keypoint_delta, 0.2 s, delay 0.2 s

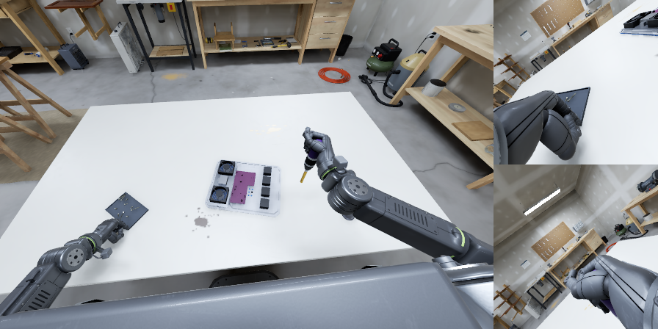R 150 358 360, -77 9 63, 63 -3 78, 0, tips 32 55 85, 17 31 58, 5 29 60, -8 25 59, -19 25 59. L -449 676 183, 13 99 10, 12 9 -99, 0, tips 18 -37 68, 13 -51 107, 5 -37 62, -8 -34 55, -18 -33 50. Base. Head -6 54. Camera 1452, 0 81 59, 100 0 0

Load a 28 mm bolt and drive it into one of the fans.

R500499499500501501500501501t496504499i500506487m499509483r500508479l500509478 L574505468502500494503501494t500500500i506529488m499500501r500500500l500500499 B500500500 E500500
